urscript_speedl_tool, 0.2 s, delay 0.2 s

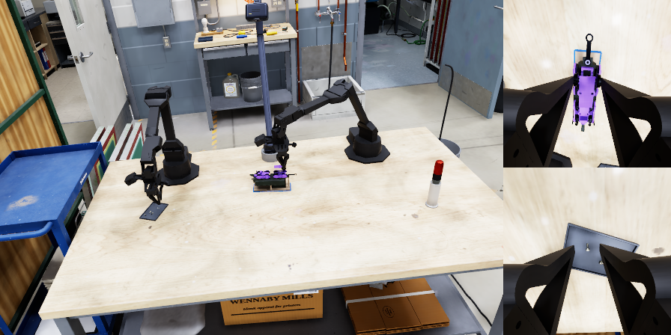R -485 955 1353, 0 100 1, 3 1 -100, 30. L 59 878 1451, 1 100 0, -6 0 -100, 32. Camera 1003, -5 52 85, 100 9 0

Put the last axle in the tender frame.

speedl(in_tool([0.001, -0.001, 0.002, 0.00, 0.00, 0.00]), a=5) # right
rq_move(137) # right
speedl(in_tool([0.001, -0.001, 0.005, 0.00, 0.01, 0.01]), a=5) # left
rq_move(138) # left
